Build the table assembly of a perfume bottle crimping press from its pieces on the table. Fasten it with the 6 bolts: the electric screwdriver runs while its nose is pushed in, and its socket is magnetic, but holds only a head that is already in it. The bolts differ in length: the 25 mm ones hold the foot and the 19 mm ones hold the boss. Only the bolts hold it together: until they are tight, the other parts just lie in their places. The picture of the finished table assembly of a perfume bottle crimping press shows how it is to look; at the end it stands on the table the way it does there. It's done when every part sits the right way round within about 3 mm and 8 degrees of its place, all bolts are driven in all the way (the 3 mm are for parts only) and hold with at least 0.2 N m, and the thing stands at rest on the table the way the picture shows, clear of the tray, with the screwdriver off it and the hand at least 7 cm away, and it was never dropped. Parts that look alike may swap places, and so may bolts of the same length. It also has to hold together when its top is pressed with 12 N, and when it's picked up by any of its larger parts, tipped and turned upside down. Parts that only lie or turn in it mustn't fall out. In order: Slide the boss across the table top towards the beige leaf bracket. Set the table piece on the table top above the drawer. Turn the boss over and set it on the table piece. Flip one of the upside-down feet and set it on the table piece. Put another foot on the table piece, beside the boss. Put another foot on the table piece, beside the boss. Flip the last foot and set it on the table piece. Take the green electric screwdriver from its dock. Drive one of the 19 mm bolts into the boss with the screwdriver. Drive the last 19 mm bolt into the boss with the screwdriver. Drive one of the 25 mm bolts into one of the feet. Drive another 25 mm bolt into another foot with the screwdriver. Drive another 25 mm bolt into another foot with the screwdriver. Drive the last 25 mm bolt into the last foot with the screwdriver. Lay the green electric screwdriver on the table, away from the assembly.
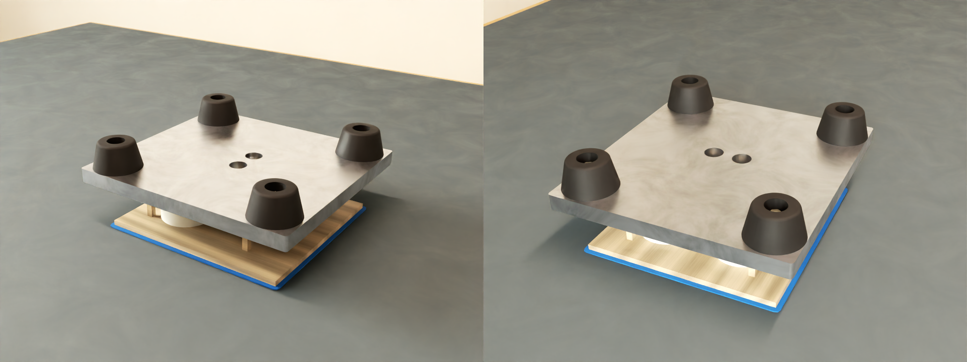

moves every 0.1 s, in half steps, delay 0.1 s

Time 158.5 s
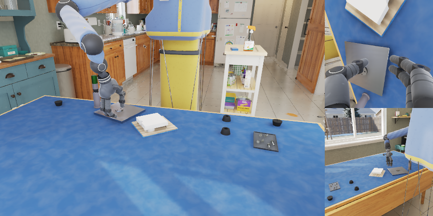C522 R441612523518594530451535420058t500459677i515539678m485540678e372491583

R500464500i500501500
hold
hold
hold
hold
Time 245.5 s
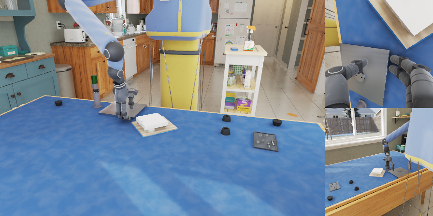C522 R453623536511592536473538412060t500458676i515540678m485540678e383482572

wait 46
R504500505
R504502508
R506504509
R506506512
R507504515
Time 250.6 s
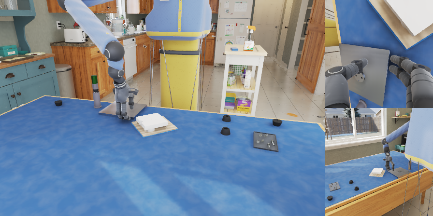C522 R454623536511593535472537411060t500458676i515540678m485540678e383482572

R507504517503498499500
R511504520503494499500
R513504524503490499500
R518506527504488498500
R520506528504488498500
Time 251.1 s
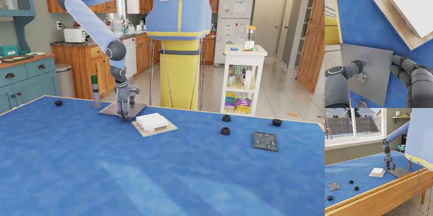C522 R455623539509593535476536410063t500458676i515543678m485543678e383482572

R518504530506488499500i500497500
R517504529504488501500i500496500m500497500
R515504527503486499500
R517506529504486498500
R518506530506486499500
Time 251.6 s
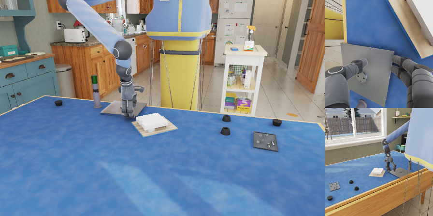C522 R458623544504594535485535408064t500458676i515545678m485544678e384481571

R521506534507486497500
R519504532506486499500i500493500
R514506532504486501500i500493501m500495501
R514506532506484499500
R512506532506486499500
